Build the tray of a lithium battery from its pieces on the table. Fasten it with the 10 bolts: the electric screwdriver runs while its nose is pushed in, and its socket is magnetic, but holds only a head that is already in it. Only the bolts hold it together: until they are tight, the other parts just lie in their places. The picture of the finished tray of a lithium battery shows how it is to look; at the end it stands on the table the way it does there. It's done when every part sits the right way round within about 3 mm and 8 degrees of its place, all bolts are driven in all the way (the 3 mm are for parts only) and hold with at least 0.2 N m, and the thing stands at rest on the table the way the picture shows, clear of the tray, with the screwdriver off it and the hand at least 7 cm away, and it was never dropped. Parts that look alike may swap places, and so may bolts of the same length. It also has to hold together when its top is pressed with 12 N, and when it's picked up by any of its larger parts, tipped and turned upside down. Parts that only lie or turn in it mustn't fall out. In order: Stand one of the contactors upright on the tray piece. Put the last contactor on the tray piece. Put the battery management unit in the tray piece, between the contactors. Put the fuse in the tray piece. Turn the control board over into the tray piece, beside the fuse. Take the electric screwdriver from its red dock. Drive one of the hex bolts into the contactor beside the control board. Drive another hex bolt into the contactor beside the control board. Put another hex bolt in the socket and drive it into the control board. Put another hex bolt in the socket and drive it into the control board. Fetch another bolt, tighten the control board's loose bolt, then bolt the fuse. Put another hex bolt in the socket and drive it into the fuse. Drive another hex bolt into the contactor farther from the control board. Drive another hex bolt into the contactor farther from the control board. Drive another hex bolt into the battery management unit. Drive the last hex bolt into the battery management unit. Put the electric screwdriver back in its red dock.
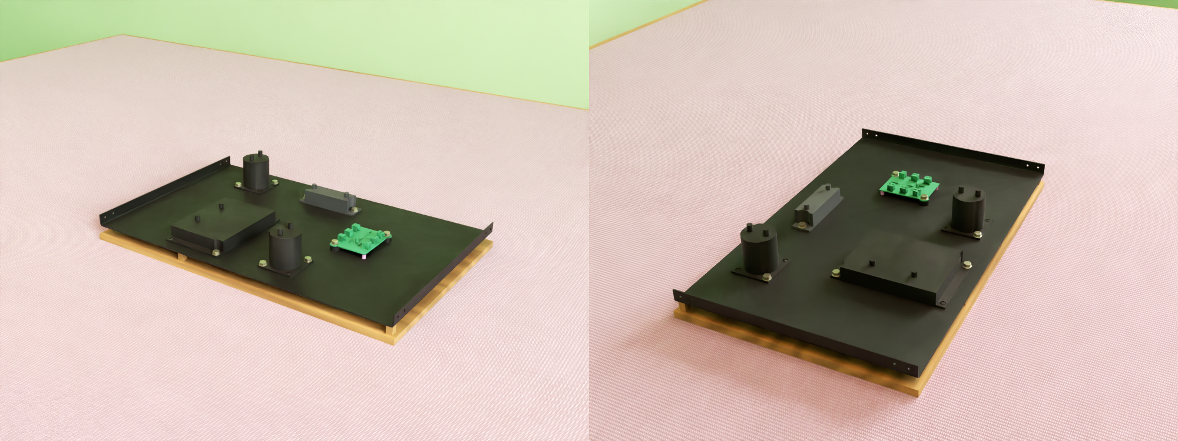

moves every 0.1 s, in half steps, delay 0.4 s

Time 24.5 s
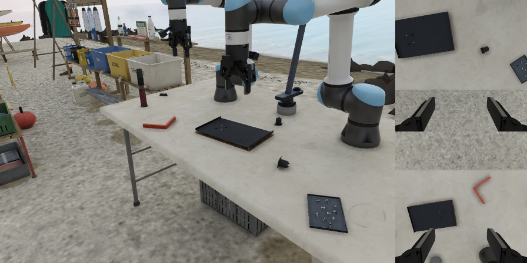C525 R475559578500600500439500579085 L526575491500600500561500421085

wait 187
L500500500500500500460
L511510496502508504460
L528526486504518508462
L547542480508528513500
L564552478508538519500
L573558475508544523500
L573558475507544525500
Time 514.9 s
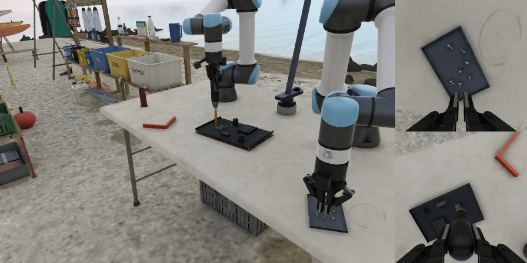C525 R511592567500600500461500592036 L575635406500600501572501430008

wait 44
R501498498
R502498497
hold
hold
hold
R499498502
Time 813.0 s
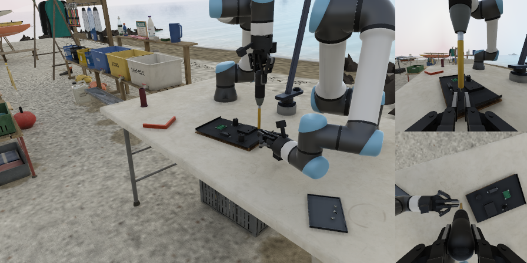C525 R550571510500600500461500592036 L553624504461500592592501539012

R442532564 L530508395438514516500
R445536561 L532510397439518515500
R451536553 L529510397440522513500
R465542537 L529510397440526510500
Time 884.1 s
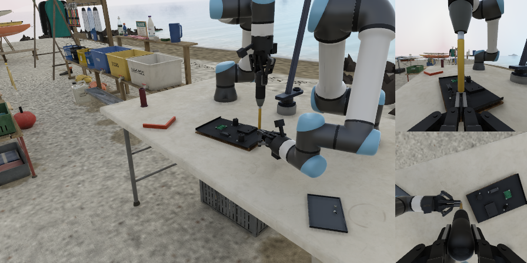C525 R551572510500600499461501592036 L552624507461500592592500539003

R500502500
R500498500
R500496500
R500496500
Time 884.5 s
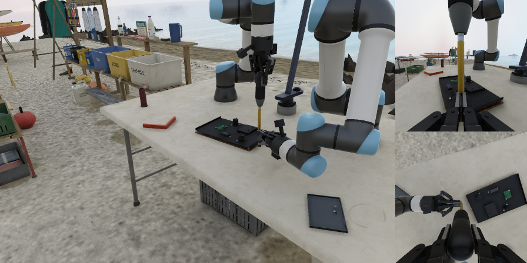C525 R551573510500600500461500592036 L552624507461500592592500539003

R500496500
hold
hold
hold
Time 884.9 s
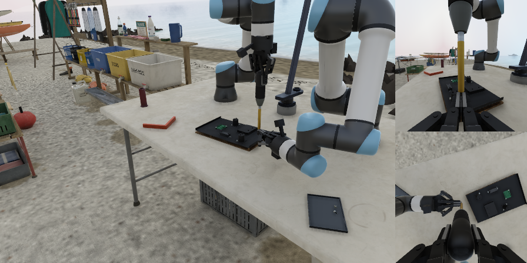C525 R551572510500600500461500592036 L552624507461500592592500539002

hold
hold
hold
hold
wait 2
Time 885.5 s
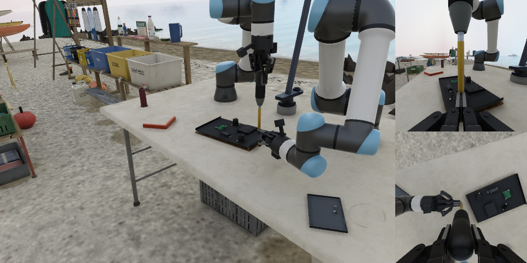C525 R551572510500600500461500592036 L552624507461499592592500539001

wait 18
L500500500500500500507
hold
hold
hold
hold
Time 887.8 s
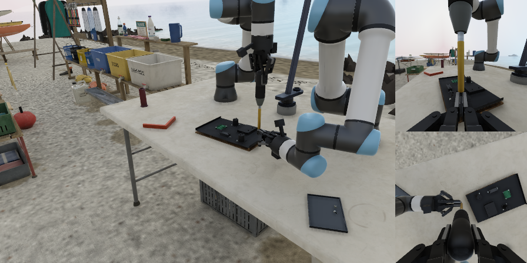C525 R551572510500600500461500592036 L552624507461499592592500539005

hold
R500500500
R500498500 L501500498
R500494500 L502500494
R500488500 L505500486
R499486504 L512500474497500498500
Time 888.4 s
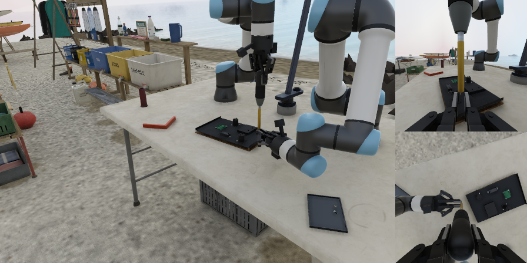C525 R551572510500600500461500592036 L552624507461499592592500539011

R494490515 L516502455488500496500
R486502529 L521504438478502493500
R477520551 L527506423467502488500
R470534567 L533508412458500483500
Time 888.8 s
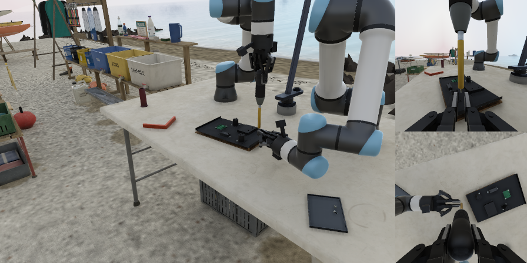C525 R551571510500600500461500592036 L553624505461500592592500539011

R468542573 L535510406452500481500
R469546565 L533510405452502481500
R481548543 L534508403452502481500
R492544521 L536506405452502481500
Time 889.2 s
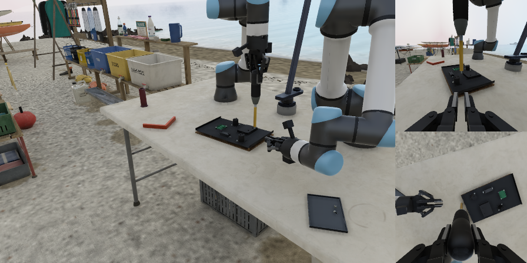C525 R546575520500600500461501592036 L559625488462524589592501539011

R497540510 L534504403452502481500
R499530504 L534504401450502480500
R502518501 L536504402450502480500
R502506501 L538506406452502481500
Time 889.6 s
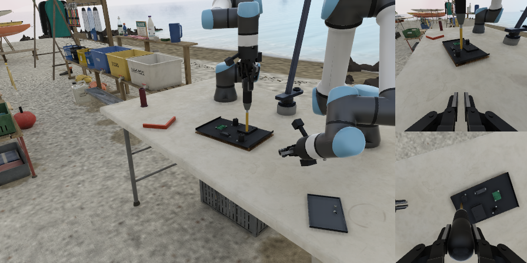C525 R542584530500600500461500592036 L566627469467554578593502538011

R502502501 L535510406452502481500
L533514405452502481500
L536516402450502480500
L537516403453502480500
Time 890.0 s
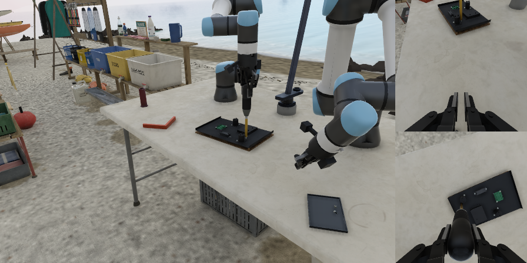C525 R542590531500600500461500592036 L574628448477581554593502536011

L534516418459502482500
L526516435465502487500
L514518458477502491500
L504518481486500495500
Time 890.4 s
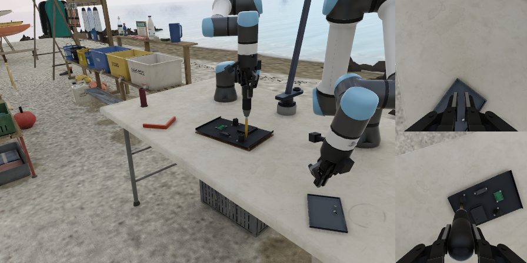C525 R542591531500600500461500592036 L582631427490597522594502534011

L501512496
hold
hold
hold
